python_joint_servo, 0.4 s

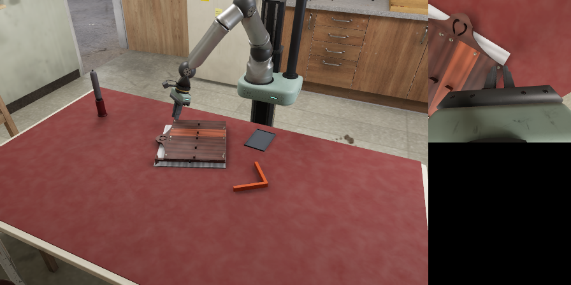R joints 0 38 -33 109 46 23 -30, 545 -250 820, 28 -18 -94, -55 -83 -1, 14. Torso joints 453. Base. Camera 1688 443 1616, -75 -32 -58, -40 92 0
arm.servo_j([-0.002, 0.669, -0.570, 1.911, 0.805, 0.399, -0.528])
arm.gripper.move(0.014)
torso.move(0.453)
base.move(0.000, 0.000, 0.000)

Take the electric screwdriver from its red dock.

arm.servo_j([0.018, 0.641, -0.656, 1.828, 0.770, 0.475, -0.511])
arm.gripper.move(0.034)
